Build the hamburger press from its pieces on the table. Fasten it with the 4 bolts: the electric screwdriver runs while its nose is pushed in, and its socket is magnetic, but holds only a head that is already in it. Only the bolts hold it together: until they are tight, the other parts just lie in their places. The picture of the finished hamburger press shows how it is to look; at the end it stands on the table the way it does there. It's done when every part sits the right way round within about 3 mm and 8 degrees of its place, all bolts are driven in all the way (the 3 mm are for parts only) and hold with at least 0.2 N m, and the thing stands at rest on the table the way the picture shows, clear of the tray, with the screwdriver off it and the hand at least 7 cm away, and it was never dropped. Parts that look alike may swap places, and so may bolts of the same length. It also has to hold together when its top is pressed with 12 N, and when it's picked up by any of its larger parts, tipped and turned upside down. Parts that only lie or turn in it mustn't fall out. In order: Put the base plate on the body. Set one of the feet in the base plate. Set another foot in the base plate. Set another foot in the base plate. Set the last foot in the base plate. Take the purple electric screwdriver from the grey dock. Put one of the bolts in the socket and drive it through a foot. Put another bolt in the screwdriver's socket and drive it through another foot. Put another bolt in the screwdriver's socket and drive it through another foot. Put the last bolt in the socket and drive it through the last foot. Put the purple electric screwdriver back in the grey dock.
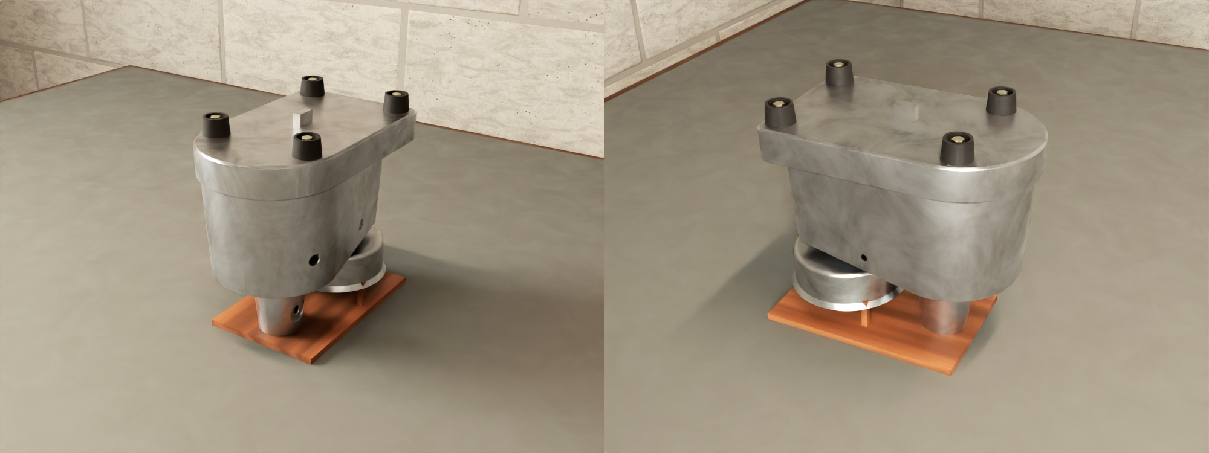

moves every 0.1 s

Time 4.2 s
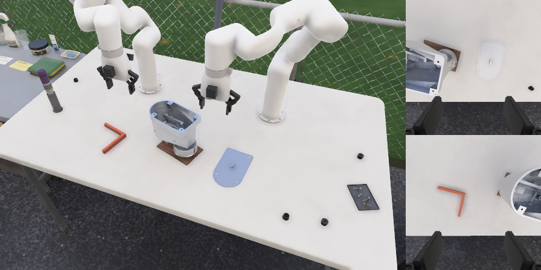C545 R421684493500600500595500467089e387624593 L512683462500600501594500467089e604618516

hold
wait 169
R500499500500500500460 L500500500500499500460
R498498501500502500460 L500499500500497500460
R495495502500505500460 L500498500500493500460
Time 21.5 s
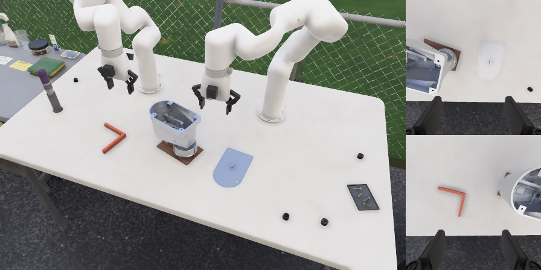C545 R420683493500600500594500466077e387624593 L512683462500600501595500470087e604618517

R487494505500508500460 L501497499500487500500
R479493508500511500468 L503498499500481500460
R468496514500513500500 L504500498500474500467
R460499518500514500500 L505504497500470500500
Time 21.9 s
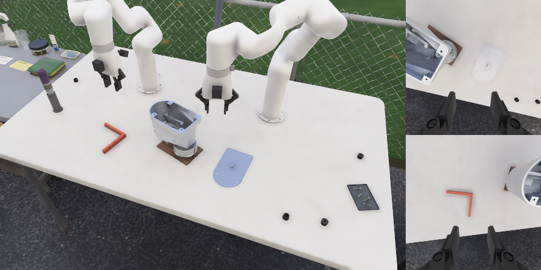C545 R410681497500600500587500451041e386625599 L513682462500600501600500501050e603617519

R454503523500515500500 L506507497500468500500
R455505525500514500500e492513530 L509509496500467500500
R453506529500515500500 L509511497500466500500
R455507531501514500500 L509512496500466500500e501499506
